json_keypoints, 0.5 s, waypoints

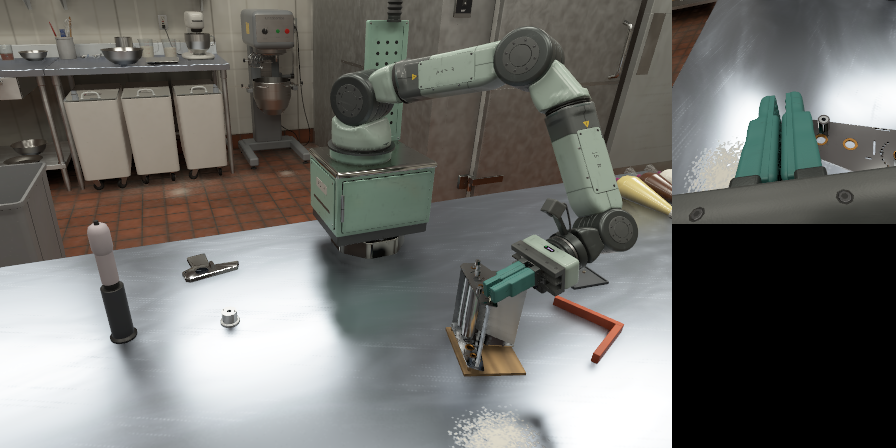R 510 -18 175, 3 -96 -28, -100 -3 1, 6. Camera 975 -466 579, -84 32 -44, 35 94 1
{"arm": {"points": [506.6, 97.6, 208.5, 522.9, -17.2, 174.7, 496.8, -18.0, 174.9]}}

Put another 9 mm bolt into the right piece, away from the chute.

{"arm": {"points": [507.4, 95.7, 206.9, 520.7, -19.1, 172.8, 500.6, -19.7, 173.0]}}
